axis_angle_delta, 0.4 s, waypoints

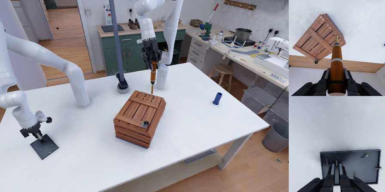R 329 -578 32, 1 0 -100, 88 47 1, 8. L 311 125 383, 48 6 -88, -14 99 0, 31. Camera 1016 -216 807, -71 29 -64, 36 93 3

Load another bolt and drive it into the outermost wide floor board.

right position: -0.2 0.3 -0.5; rotation: -0.32 0.30 -0.90 0.1; gripper: 0.9
left position: 0.0 0.0 -0.1; rotation: 0.48 0.87 -0.09 0.5; gripper: 0.1
